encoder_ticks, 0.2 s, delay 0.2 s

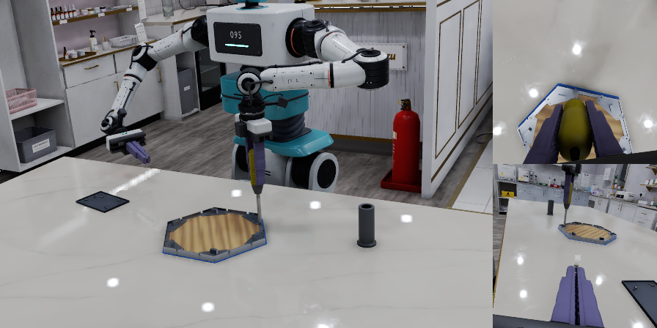R joints 31 72 -77 82 -7 64 -134, 364 -250 82, 17 96 -23, 99 -17 0, 2. L joints 73 65 -80 118 81 -89 31, 392 290 141, 0 1 -100, 36 93 1, 34. Torso joints 387. Base. Camera 1464 1358 721, -66 -68 -34, -70 71 -7
2406,2867,1169,2986,1973,2773,524,2,2874,2788,1142,3388,2968,1037,2400,34,387,0,0,2048

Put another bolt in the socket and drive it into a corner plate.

2408,2875,1170,2996,1973,2770,529,0,2883,2792,1143,3389,2981,1037,2971,24,382,0,0,2048
